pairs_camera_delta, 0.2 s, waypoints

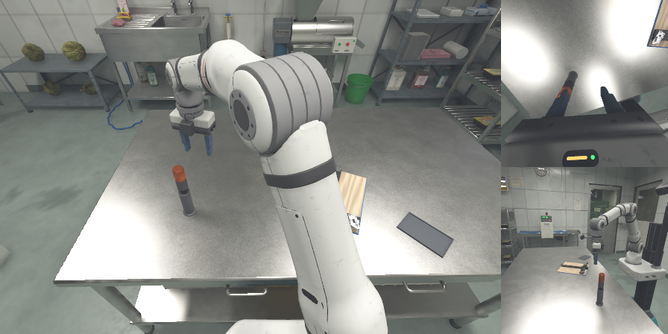R -155 -55 717, 0 73 68, 96 19 -20, 60. Base. Head 0 43. Camera 731, 0 -73 -69

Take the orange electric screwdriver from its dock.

position x=-35 y=+13 z=-1 rotation rx=+0.0 ry=-0.2 rz=+0.1 | base forward=+0 left=+0 turn_left=+0.0
